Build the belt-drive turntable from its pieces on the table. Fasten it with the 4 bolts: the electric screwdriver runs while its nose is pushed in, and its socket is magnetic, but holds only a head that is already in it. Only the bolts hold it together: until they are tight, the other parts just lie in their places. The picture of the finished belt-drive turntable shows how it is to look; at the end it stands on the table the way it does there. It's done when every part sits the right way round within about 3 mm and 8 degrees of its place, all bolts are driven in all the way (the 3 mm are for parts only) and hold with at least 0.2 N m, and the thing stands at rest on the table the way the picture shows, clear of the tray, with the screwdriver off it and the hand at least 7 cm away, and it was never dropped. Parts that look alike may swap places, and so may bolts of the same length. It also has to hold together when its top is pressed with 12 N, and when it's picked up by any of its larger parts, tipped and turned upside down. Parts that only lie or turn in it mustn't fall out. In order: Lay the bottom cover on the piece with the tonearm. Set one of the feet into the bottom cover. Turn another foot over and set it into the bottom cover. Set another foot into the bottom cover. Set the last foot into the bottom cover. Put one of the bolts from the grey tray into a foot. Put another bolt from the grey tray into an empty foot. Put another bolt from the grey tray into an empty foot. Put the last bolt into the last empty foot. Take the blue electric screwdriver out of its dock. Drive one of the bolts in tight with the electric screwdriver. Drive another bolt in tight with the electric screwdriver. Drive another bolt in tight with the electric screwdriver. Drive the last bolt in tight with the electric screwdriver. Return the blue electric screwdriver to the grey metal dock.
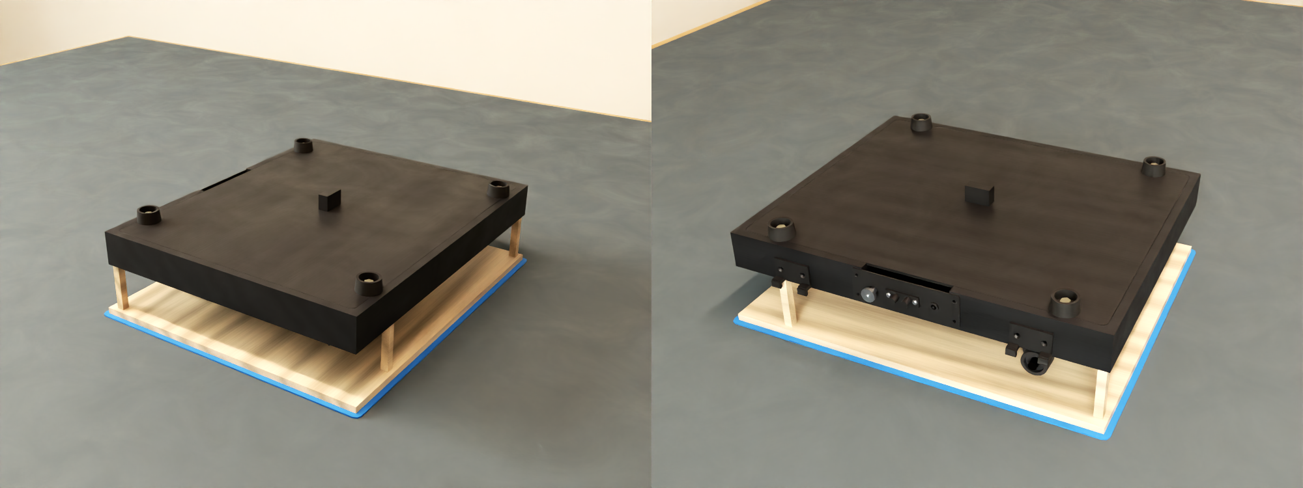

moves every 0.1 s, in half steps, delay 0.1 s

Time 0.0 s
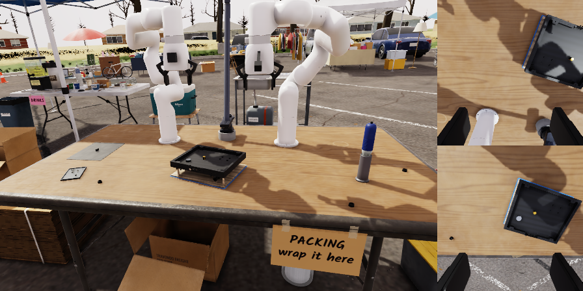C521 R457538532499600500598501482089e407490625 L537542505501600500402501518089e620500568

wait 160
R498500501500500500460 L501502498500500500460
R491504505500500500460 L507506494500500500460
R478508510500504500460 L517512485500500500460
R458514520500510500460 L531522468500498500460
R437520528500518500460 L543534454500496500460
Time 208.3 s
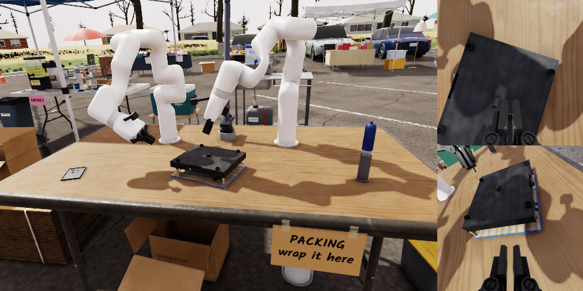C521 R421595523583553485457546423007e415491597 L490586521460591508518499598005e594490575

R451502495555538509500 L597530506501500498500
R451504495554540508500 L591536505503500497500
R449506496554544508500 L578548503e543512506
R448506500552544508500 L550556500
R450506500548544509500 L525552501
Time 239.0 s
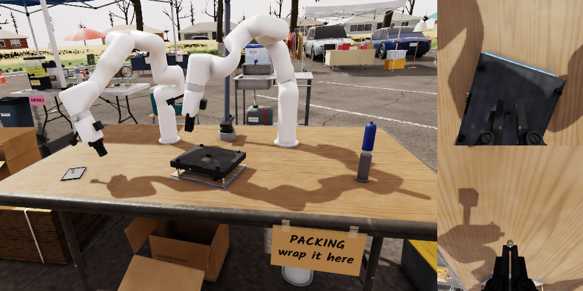C521 R372605520540591489491515598002e414494589 L462581518479598504518499598014e552496584

R561486502467442485500 L480510502
R558488500465444487500 L492504500
R558488498461444488500 L499500498498500501500
R558490500459444487500
R556490501456448485500 L500500500500500500500
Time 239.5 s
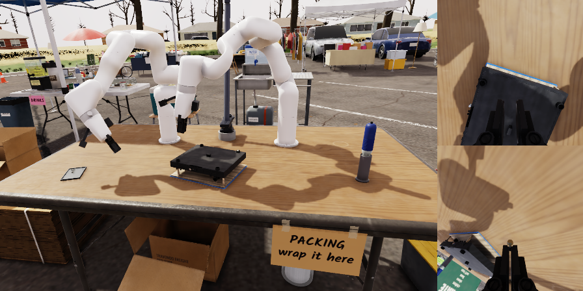C521 R388602520557581487447548570002e413493593 L458582519479598504518500598014e549497584

R560486500454448486500
R557486503453450488500
R561488503451452487500
R557490503449456488500
R557490503447458488500
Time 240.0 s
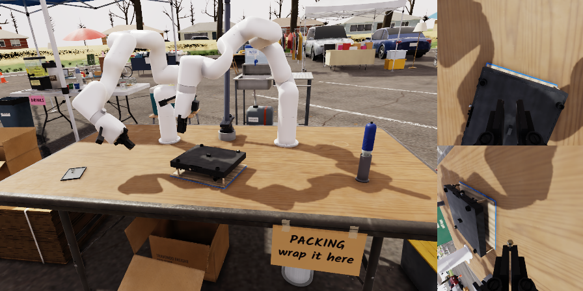C521 R404599520573567485434574514002e413492594 L458582519478598504518500598014e549497584

R559488502445458489500
R561490503445460489500
R557490503443464489500
R556492501441466490500
R558494500439466490500
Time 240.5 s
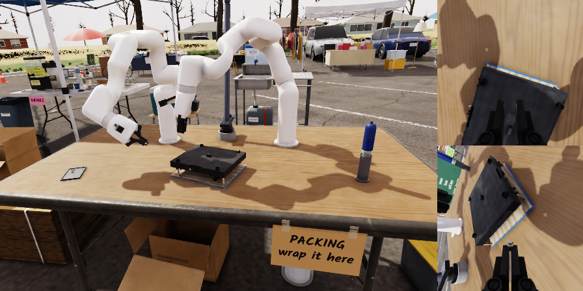C521 R420596521585550484449570451002e414492594 L458582519478598504518500598014e549497584

R554494499441470490500
R554494499438472488500
R558492500435474489500
R566492500435478491500
R579494499435480489500
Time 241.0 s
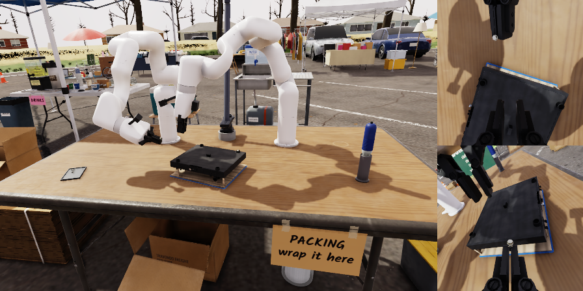C521 R435594521593533484473532409002e414493591 L458582519478598504518500598014e549497584

R586494496445484491500e518504484
R584496495465492495500
R564496492485498498500
R546498495
R526498497
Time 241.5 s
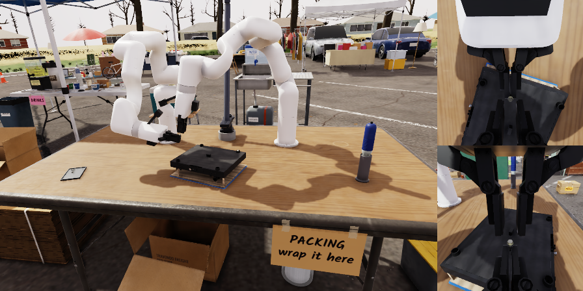C521 R455593520596521484484501401002e418494589 L458582519478598504518500598014e549497584

R510498499
hold
hold
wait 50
L501504502
L501508504
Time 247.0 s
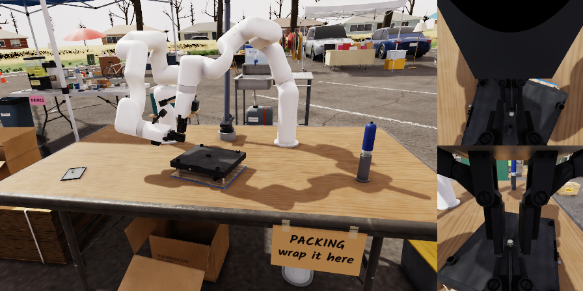C521 R457592519596522484483501401002e419494590 L458582519478598504518500598014e549497584

L501510504
L499510502
L500508500
L500506500
L499502498
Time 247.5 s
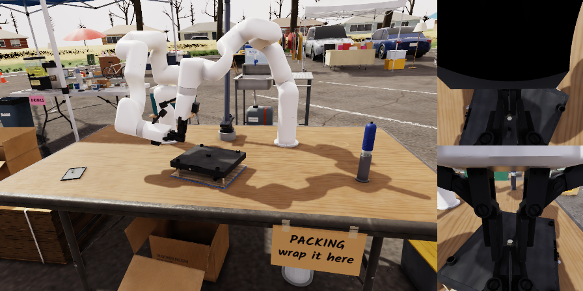C521 R457592519596522484483501401002e419493590 L458585519479598504518500598014e549498584

hold
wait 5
L500500500500500500486
hold
hold
hold
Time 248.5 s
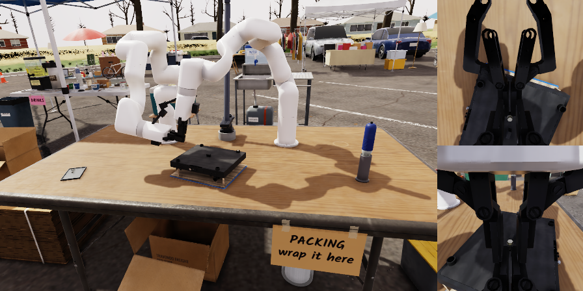C521 R457592519596522484483501401002e419494590 L458585519478598504518500598007e549498584

hold
hold
hold
hold
hold
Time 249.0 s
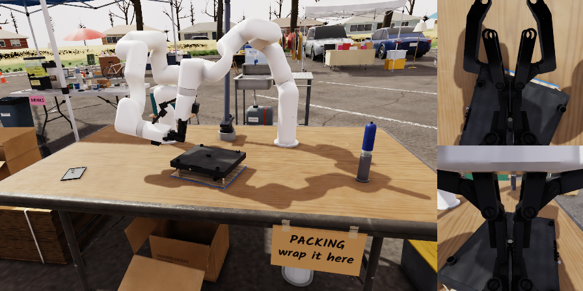C521 R457592519596522484483501401002e419494590 L458585519478598504518500598006e549498584

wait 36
R500500500500500500514
R500500500500500500506
hold
hold
hold
hold
R496500499
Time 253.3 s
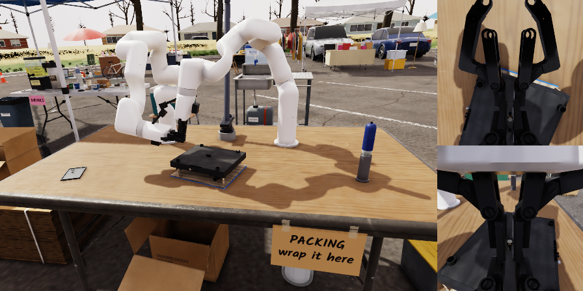C521 R457592519596522484483501401012e419494590 L458585519479598504518500598006e549498584

R488502501
R472504504
R452504507
R442504508
R450502508
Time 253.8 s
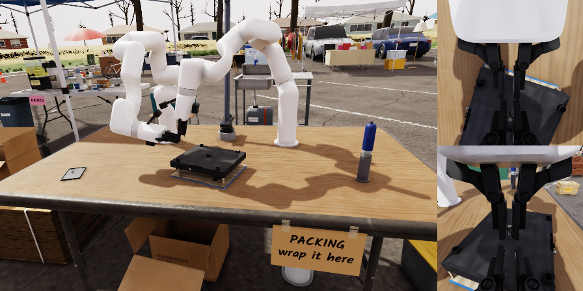C521 R448593520596522483483501402012e416494588 L458585519478598504518500598006e549498584

R469502507
R482502503
hold
hold
hold
hold
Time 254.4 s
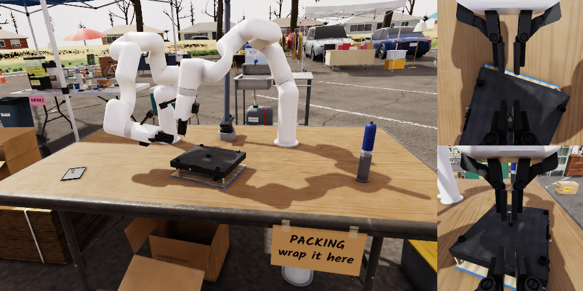C521 R444594521596522484483501401012e415495587 L458585519478598504518500598006e549498584

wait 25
R500500500500500500496
R494500502 L505500496
R482500503 L511500488
R460502505505502503505 L524500475
R440504507516504504500 L534500459
R423504505531508508500 L549502445
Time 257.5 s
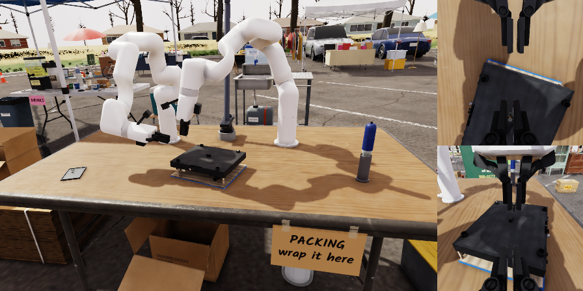C521 R436594522596524483482505402006e413495587 L462585514478598504518500598006e550497583

R414506506549512513500 L561504435
R418506504559518517500 L566508431
R423508505561522518500 L563512430e497504482
R426508502562526520500 L567518429
R426510502560528520500 L569522428
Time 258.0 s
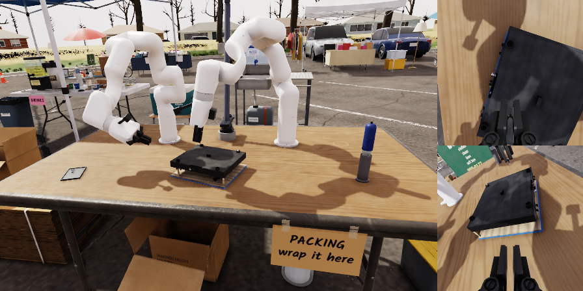C521 R414596524587546485461549422007e412494591 L480588496479598504518500598006e551497577

R430510501555530520500 L561530435
R426508502555534520500 L554544441
R428508502554536520500 L539550456
R430510503551538519500 L524552475501500502500
R428510502549540519500 L509546489
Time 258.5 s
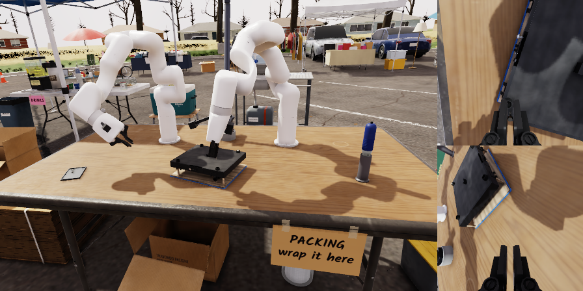C521 R395598524573567488432567470007e411493592 L492599483478597505518499598006e546501570

R424510503548544522500 L505536496
R424510503546546522500 L499518498
R424510503542548523500
R426514502540550524500e506504486
R429512499536552523500 L502498499
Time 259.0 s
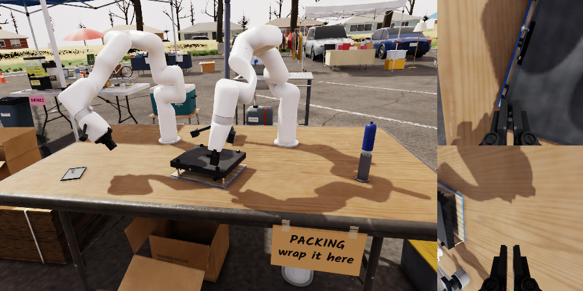C521 R374601525552585492420552530007e412494590 L492604482478597505518499598006e545503569

R430514503534554524500
R426512504532556524500
R431516505528556525500
R428518504524556526500
R424520503522560527500
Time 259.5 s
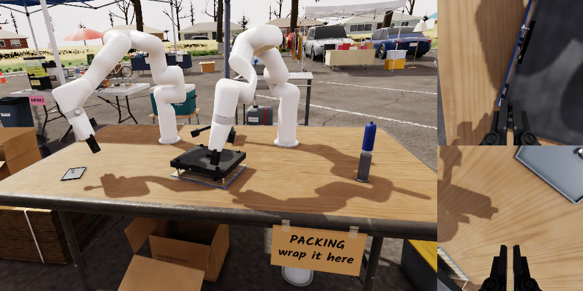C521 R354605526528596496441521578007e413496585 L493604482478597505518499598006e545503569

R430524501520560526500e513520459
R427528500516558527500
R420536498511554526500
R425546500508542521500
R451556503503524512500
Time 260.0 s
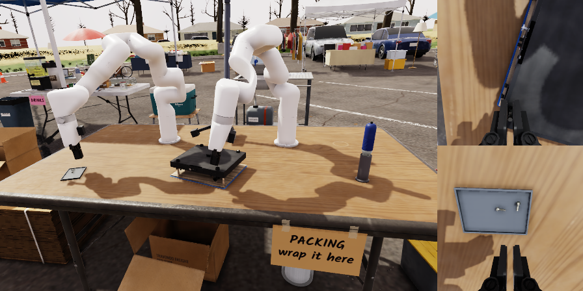C521 R334613526506600500484501599007e413504572 L493604482478597505518499598006e545503569

R475554501502510506500
R492538500
R499522498
hold
hold
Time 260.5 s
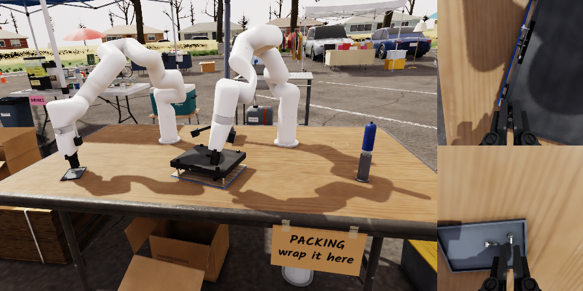C521 R331622526503600501489499599007e411509567 L493604482478597505518499598006e545503569

hold
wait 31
L498502501
L498504501
L499506502
L500506500
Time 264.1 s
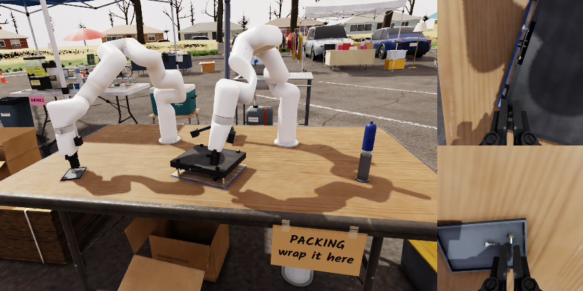C521 R331622526503600501488499599007e411508567 L492604482478597505518499598006e544503569

L500506500
L500506500
L501504502
hold
L500502500
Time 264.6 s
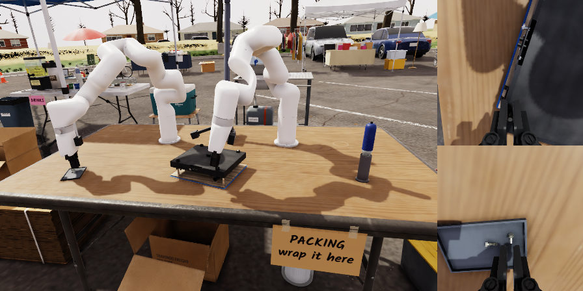C521 R331622526503600501488499599007e411508567 L492606482478597505518499598006e544503569

hold
hold
L500502500
hold
hold
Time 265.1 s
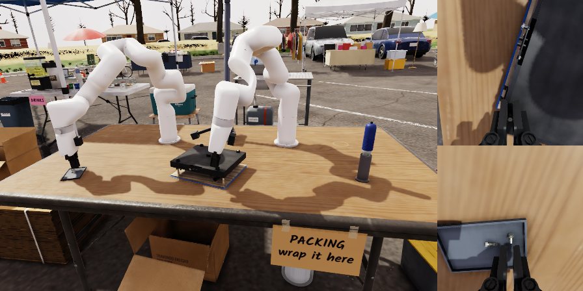C521 R331622526503600501488499599007e411508567 L492606482478597505518499598006e544503569

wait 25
L502500499
L502502499
hold
L500502500
hold
hold
hold
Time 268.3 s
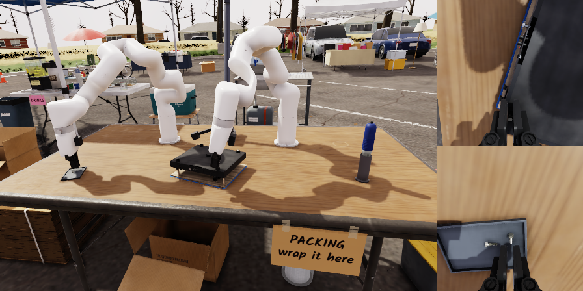C521 R331622526503600501488499599007e411508567 L493606482478597505518499598006e544503568

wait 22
L500500500500500500514
L500500500500500500505
hold
hold
hold
hold
